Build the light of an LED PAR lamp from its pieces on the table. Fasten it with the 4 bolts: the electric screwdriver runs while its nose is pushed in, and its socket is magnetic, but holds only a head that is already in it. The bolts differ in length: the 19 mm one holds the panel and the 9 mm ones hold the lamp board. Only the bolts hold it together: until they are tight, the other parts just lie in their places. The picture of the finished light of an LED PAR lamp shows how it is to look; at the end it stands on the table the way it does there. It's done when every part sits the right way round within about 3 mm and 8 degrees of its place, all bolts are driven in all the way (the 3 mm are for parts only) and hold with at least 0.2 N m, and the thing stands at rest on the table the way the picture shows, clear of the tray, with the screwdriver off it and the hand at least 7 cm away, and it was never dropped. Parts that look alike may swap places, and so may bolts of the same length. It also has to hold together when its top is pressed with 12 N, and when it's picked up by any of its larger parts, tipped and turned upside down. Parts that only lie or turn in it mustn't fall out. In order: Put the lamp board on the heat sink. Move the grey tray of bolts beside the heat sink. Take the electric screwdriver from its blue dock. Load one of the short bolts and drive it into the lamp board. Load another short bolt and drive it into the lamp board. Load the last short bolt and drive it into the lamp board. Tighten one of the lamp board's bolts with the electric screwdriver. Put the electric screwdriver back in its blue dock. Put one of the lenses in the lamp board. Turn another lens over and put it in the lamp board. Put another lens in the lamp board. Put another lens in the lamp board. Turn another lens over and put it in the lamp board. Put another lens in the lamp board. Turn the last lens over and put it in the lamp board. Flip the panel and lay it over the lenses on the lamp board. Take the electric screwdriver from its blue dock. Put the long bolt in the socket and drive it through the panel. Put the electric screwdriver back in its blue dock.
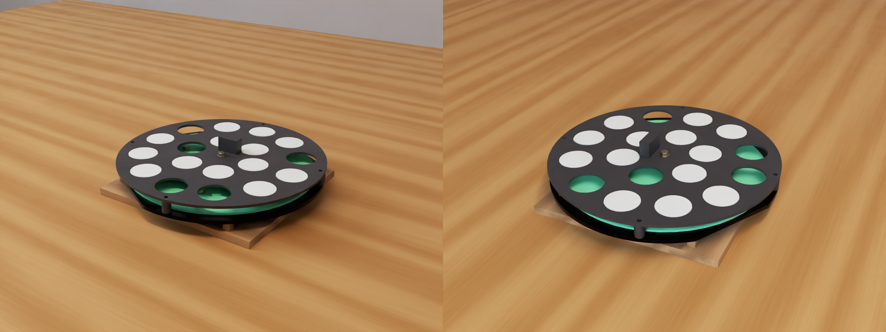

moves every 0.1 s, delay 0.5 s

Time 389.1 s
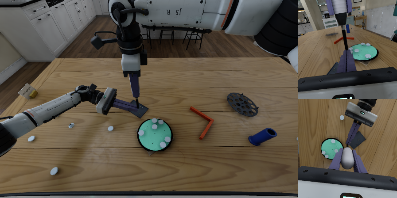C550 R485588328498600504505496600033e557515297 L487613329597520485483504401001e395577273 E500550

hold
R501499499500500500500
hold
hold
hold
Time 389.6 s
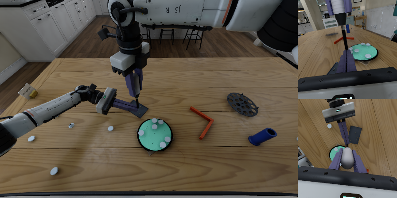C550 R486588329500600504556497583033e556513297 L487613330597520485483504401001e395577273 E500550

hold
hold
hold
hold
hold
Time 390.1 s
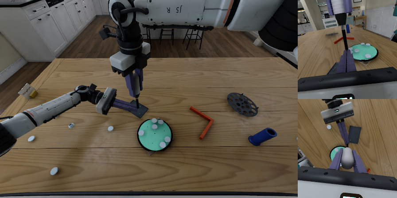C550 R486588329500600504556497583033e557513297 L487613329597520485483504401001e395577273 E500550

hold
hold
hold
hold
hold
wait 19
